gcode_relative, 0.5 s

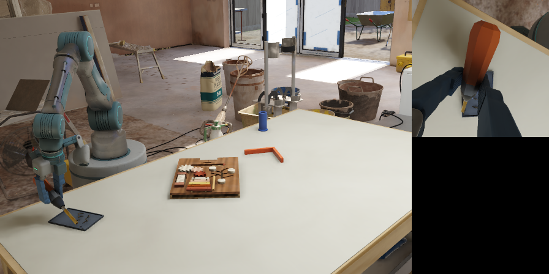R 390 -400 81, -19 2 -98, -14 99 4, 33. Base. Camera 1688 -878 713, -71 62 -34, 67 74 -5

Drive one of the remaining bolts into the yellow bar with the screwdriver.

G91 G1 X-0.2 Y-4.2 Z-4.6 A-1.4 B-0.7 C3.0 S19.5
